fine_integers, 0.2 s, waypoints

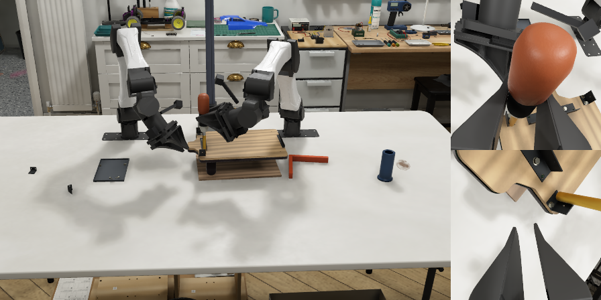R 378 -93 105, 22 56 -80, 34 73 60, 17. L 393 -37 215, -31 -84 -46, -94 33 2, 29. Camera 1876 -40 835, -90 5 -44, 5 100 0
37760,-9288,10519,6079,28260,9504,1749,39251,-3690,21509,12383,-17308,7338,2929

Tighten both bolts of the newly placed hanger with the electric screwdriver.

37760,-9289,10519,6095,28257,9509,1807,39261,-3696,21488,12378,-17297,7333,1923
